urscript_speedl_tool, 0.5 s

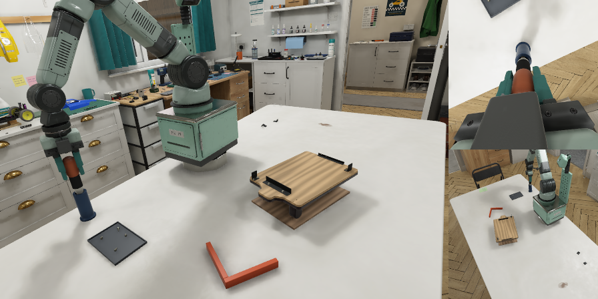R -477 355 703, 0 100 0, -81 0 -58, 34. Camera 517, -3 41 91, 100 8 0

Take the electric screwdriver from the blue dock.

speedl(in_tool([-0.001, 0.000, -0.170, 0.00, 0.00, 0.00]), a=5)
rq_move(189)
